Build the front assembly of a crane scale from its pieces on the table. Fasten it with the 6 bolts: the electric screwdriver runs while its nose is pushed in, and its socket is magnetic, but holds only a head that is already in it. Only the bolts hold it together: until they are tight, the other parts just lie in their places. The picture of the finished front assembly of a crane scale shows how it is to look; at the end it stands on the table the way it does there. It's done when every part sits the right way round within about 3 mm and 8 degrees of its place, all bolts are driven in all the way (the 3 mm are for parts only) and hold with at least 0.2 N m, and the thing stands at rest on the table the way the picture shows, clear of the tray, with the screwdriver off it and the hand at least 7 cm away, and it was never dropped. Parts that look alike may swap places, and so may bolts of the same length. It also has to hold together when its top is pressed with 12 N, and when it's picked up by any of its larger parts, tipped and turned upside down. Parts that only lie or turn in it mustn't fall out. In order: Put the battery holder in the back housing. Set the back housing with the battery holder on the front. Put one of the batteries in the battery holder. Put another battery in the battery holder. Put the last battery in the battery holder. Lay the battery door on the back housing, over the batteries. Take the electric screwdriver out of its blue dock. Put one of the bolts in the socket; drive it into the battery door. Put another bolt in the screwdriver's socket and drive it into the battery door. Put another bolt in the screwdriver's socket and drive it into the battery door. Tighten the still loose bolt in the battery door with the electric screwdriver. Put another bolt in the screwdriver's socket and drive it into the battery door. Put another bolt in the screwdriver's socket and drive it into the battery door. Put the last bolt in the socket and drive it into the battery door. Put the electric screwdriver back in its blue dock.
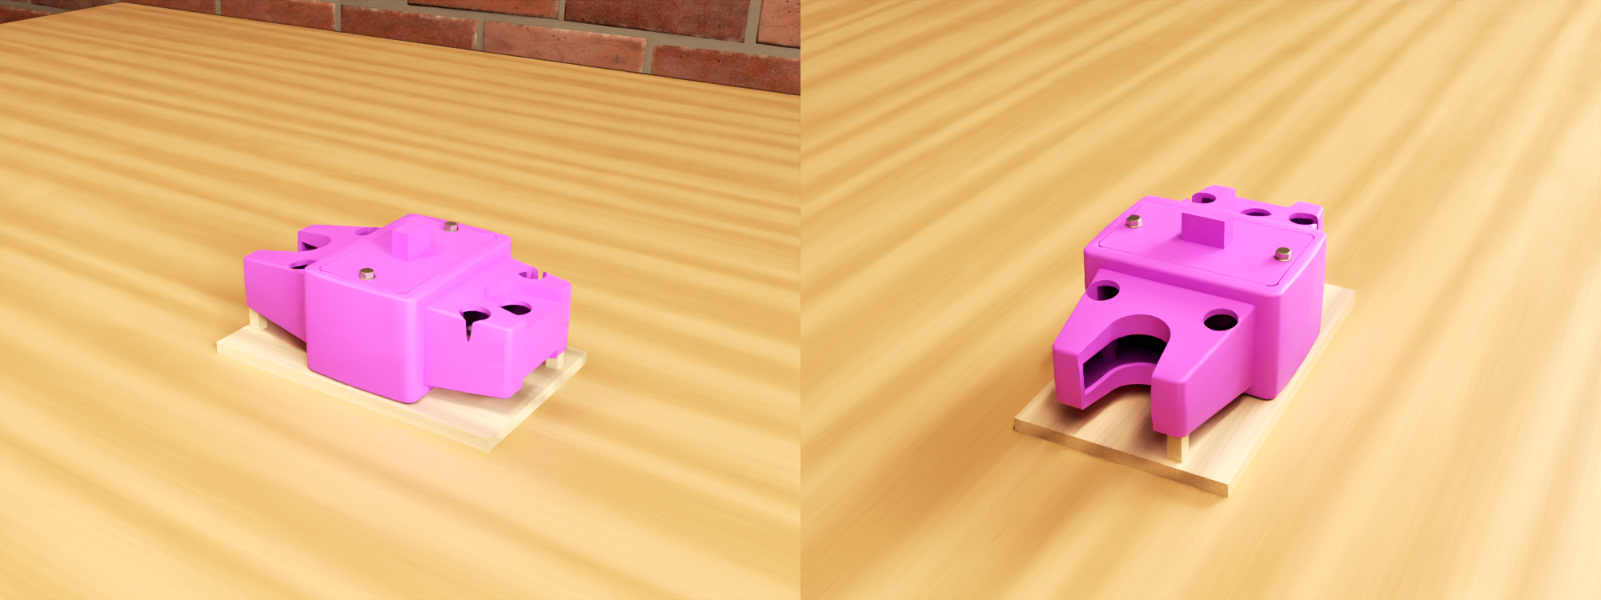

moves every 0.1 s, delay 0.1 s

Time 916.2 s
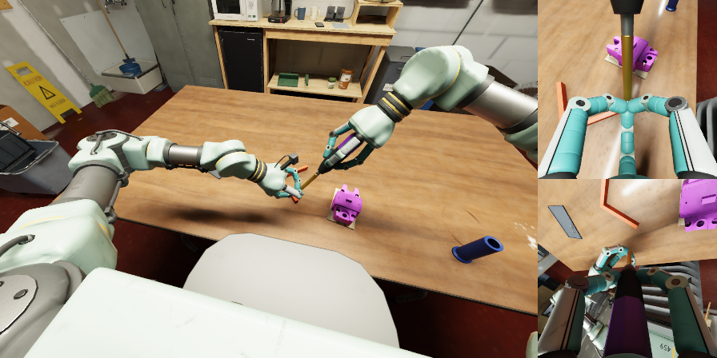C551 R542581332445583492532512406025t500481645i519511645m483510645e622545286 L524612329577564506539461417000t500508632i507496632m493496631e409571325

Rt502522488
Rt502522488
Rt502522488
Rt502522488
Rt502522488
Rt502522488
Rt502522488
Rt502522488
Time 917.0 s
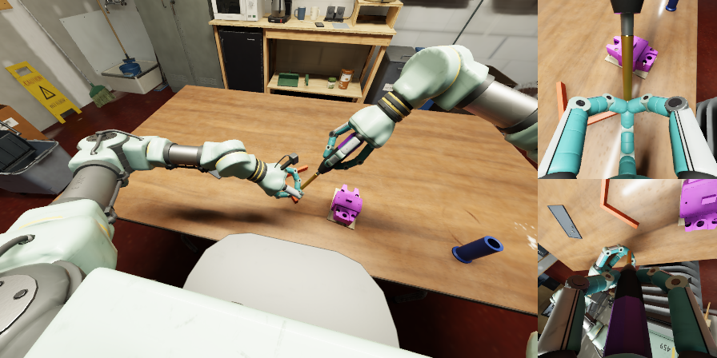C551 R542581332445583492533513406025t500481645i519511645m483510645e622545286 L524612329577564506539461417000t500508632i507496632m493496631e409571325

R501497499t502522488
R502495499t502522488
R503493498t502522488
R503491498t502522488
R502491497t502522488
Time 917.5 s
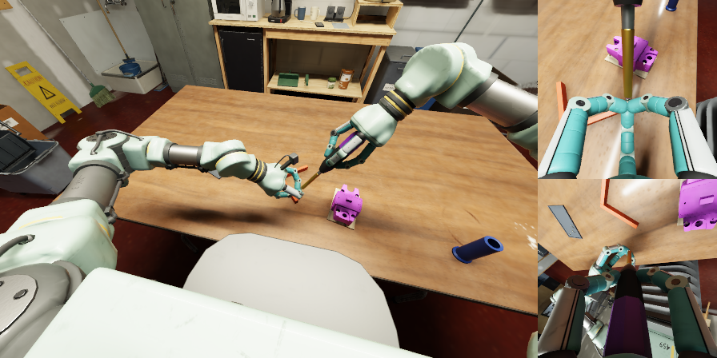C551 R542580331446583492533512406025t500481645i519511645m483510645e622545285 L524612329577564506539461417000t500508632i507496632m493496631e409571325

R502491497t502522488
R501492496t502522488
Rt502522488 L500500499
Rt502522488m530487480
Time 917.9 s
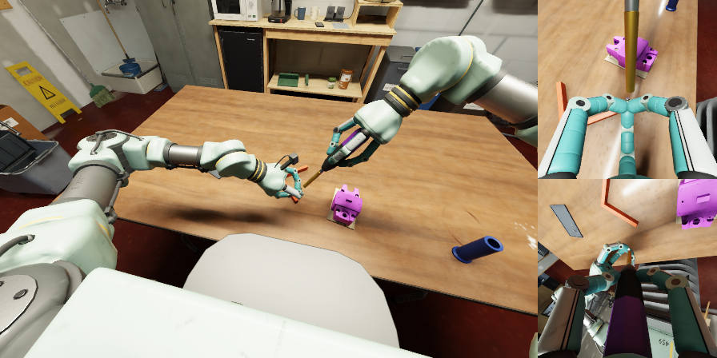C551 R543577331445583492533513406025t500481645i519511645m483510645e622543285 L524612329577564506539461417000t500508632i507496632m493496631e409571325

Rt502522488
Rt502522488 Lt500497499
Rt502522488
Rt502522488
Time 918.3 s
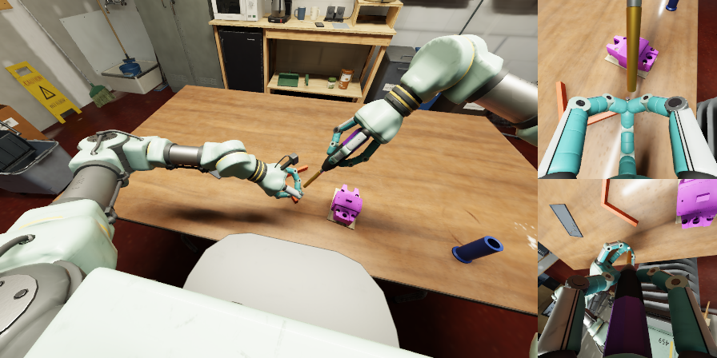C551 R543577331445583492533512406025t500481645i519511645m483510645e622543285 L524613329577564506539461417000t500508632i507496632m493496631e409571325

Rt502522488 Lm504502498
Rt502522488 Li496503497
Rt502522488
Rt502522488
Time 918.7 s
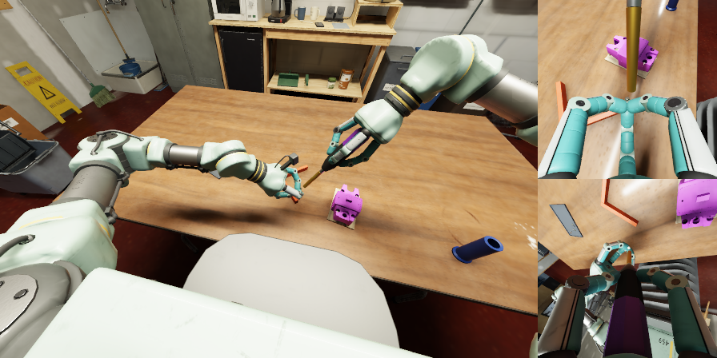C551 R543577331445583492533512406025t500481645i519511645m483510645e622543285 L524613329577564506539461417000t500508632i507496632m493496632e409572325

Rt502522488 Lt500497498
Rt502522488
Rt502522488
Rt502522488
Rt502522488
Rt502522488
Rt502522488i466481475
Rt502522488
Rt502522488
Rt502522488
Rt502522488
Rt502522488
Rt502522488
Rt502522488
Rt502522488
Rt502522488
Rt502522488
Rt502522488
Rt502522488
Rt502522488
Rt502522488
Rt502522488
Rt502522488
Rt502522488
Rt502522488
Rt502522488
Rt502522488
Rt502522488
Rt502522488
Rt502522488
Rt502522488
Rt502522488
Rt502522488
Rt502522488
Rt502522488
Rt502522488
Rt502522488
Rt502522488
Rt502522488
Rt502522488
Rt502522488
Rt502522488 Li496502498
Rt502522488
Rt502522488
Rt502522488
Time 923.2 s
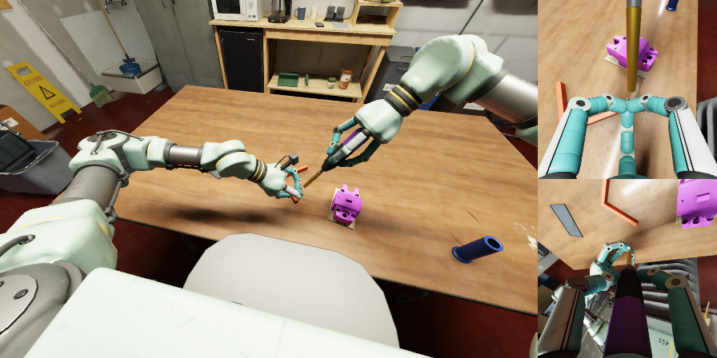C551 R543577331445583492533512406025t500481645i519511645m483510645e622543285 L524613329577564506539461417000t500508632i507496632m493496632e409572325

Rt502522488
Rt502522488
R500499499502497500500t502522488
R499502501507487501500t502522488
R498504503513478501500t502522488
R497505502516473502500t502522488
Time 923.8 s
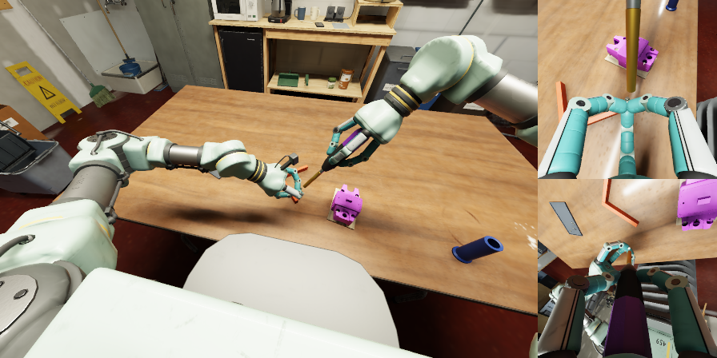C551 R543578331446583492538516409025t500481645i519512645m483510645e622543285 L525613329577564506539461417000t500508632i507496632m493496632e409572325

R497503501516473502500t502522488
R497503499515474501500t502522488 L500498498
R497502499513477501500t502522488
R498501499511481501500t502522488
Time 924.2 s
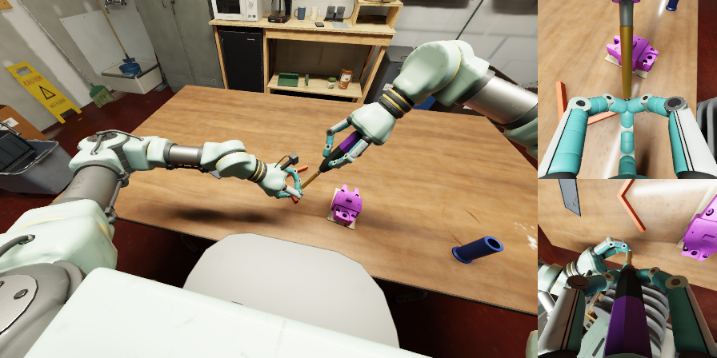C551 R542580332447584490565533431025t500481645i519512645m483510645e621544287 L525613329576564506539461417000t500508632i507496632m493496632e409572325

R499499499508486501500t502522488
R500499499t502522488
R500499498500501500500t502522488
R500499498493513499500t502522488
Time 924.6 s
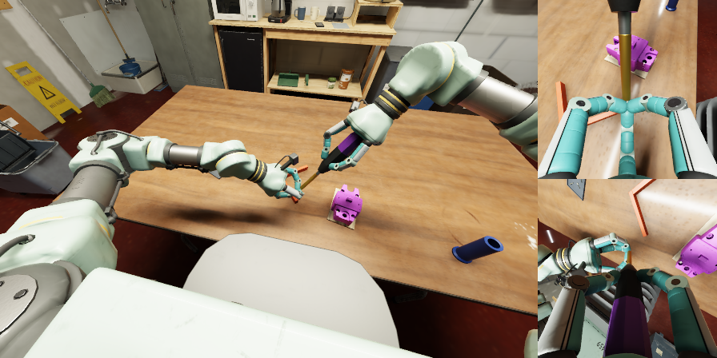C551 R542581332448585489576540449025t500481645i519512645m483510645e620544287 L525612329577564506539461417000t500508632i506496632m493496632e409571325

R500499499488522498500t502522488 L500498499
R499498499484527498500t502522488
R499498499484529498500t502522488i466481474 Li497503498
R500499498483530498500t502522488e502500498 Li497503497
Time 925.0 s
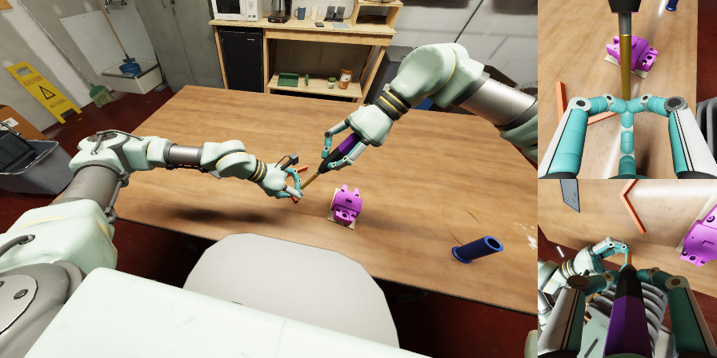C551 R542581332447584490560529425025t500481645i519512645m483510645e621545287 L525613329576564506539461417000t500508632i506495632m493496632e409571325

R500499498484530498500t502522488
R500499498484529499500t502522488 Li496503497
R500499499484529499500t502522488 Lt500496497i496503496m505503497
R500499499483529498500t502521489i467481475 Li495504496m506504496
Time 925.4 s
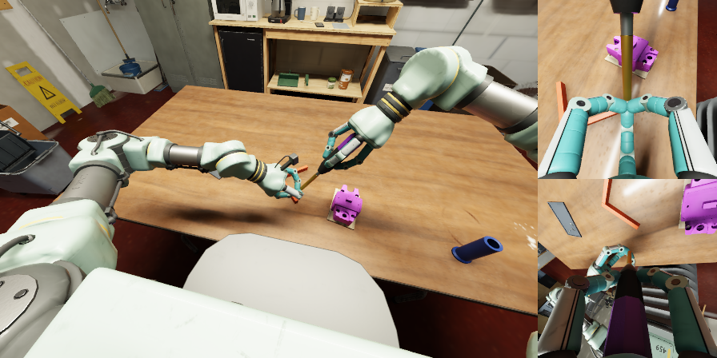C551 R542581332445583493527510404025t500481645i519512645m483510645e622545285 L524613329576564506539461417000t500508632i506496632m493496632e409572325

R500498499483529498500t502522489 Lt500495497
R500498499483529498500t502522488i466480474 Lt500495496i494504495m507504495
R500499498484530498500t502522488 Lt500494496i493505495
R500499498484530498500t502522488 Lt500494495i492505494m508505494
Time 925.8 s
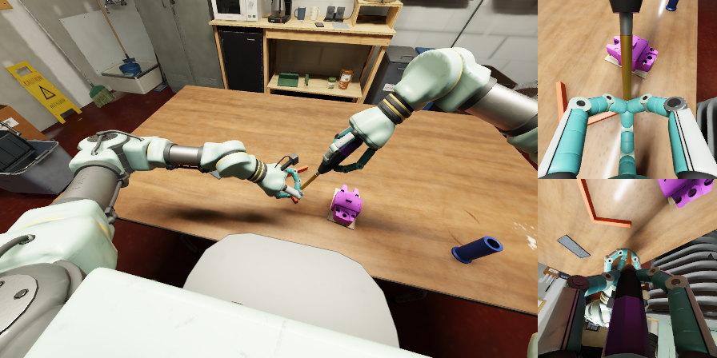C551 R542581332445583495495490401025t500481645i519511645m483510645e623545285 L525613329577564506539461417000t500507632i506496632m493496632e409572325

R500499498487523499500t502522488 Lt500493495i492506493m509505494
R500499499496506500500t502522488 Li491506493m510506493
R499499499506489500500t502522488
R498499499513477501500t502522488 Lt500492494i491506492
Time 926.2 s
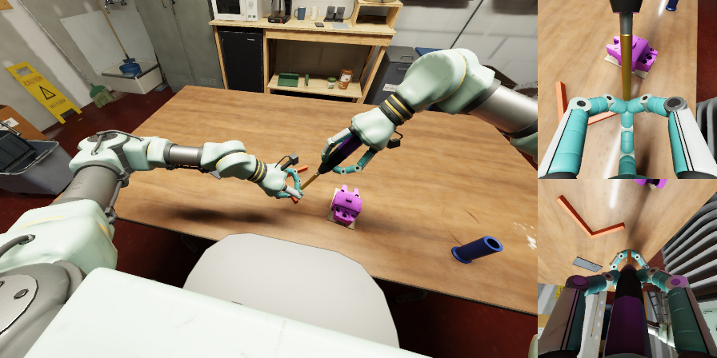C551 R542582332445583497468476409025t500481645i519511645m483510645e623546284 L525613329577564506539461417000t500507632i506495632m493496632e409572325

R498499499516473501500t502522488 Lm510506492
R498499499516472502500t502522488 Li491507492
R498499499516472501500t502522488
R499499498516472501500t502522488i467481475
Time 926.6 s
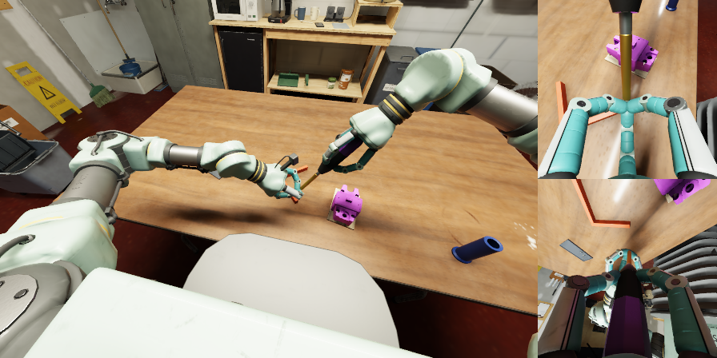C551 R542582332445583495498493400025t500481645i519511645m483509645e623546285 L524613329576564506539461417000t500507632i506495632m494496632e409572325

R499499498516472501500t502522488
R498499498516472502500t502522488i466481474
R498499499516473502500t502522488 Lt500493494i492506493m509505493
R497500499514476501500t502522488
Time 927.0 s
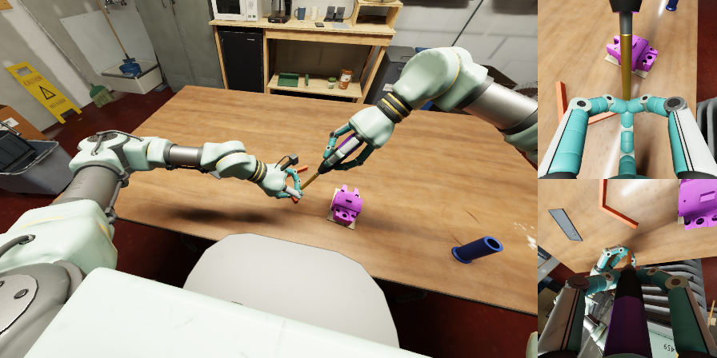C551 R542581332445583492534513407025t500481645i519511645m483509645e622545286 L524613329576564506539461417000t500507632i506495632m494496632e409572325

R497499499511481501500t502522488i467481475
R498499498507487500500t502522488m530488480
R499498498504493500500t502522488
R500497499502497500500t502522488
